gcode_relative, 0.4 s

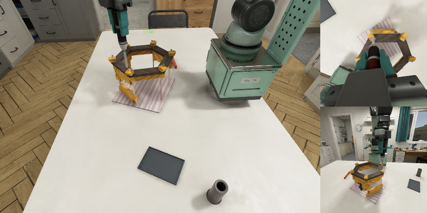R 491 66 365, 0 1 -100, 74 -68 -1, 30. Camera 395 648 584, -4 -70 -72, -100 7 -1

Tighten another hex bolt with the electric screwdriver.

G91 G1 X37.0 Y-48.7 Z14.4 A0.0 B0.0 C-2.0 S0.0
